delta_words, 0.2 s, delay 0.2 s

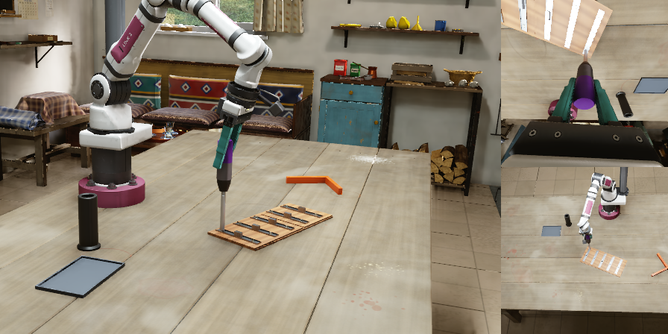R -48 310 1263, -24 96 11, -39 0 -92, 33. Camera 1242, 1 25 97, 100 -4 0

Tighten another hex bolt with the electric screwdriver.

R left 1 down 4 tipaway 0 close 10
